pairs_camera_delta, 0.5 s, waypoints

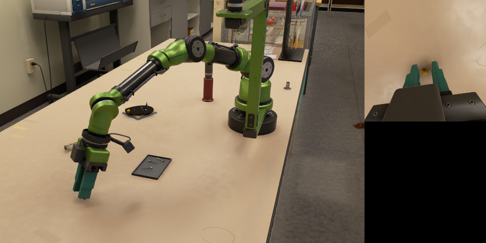R -250 171 956, -29 94 19, -55 -32 77, 28. Camera 576, 0 -91 -41

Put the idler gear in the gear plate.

position x=-1 y=+6 z=+2 rotation rx=-0.1 ry=+0.0 rz=+0.1
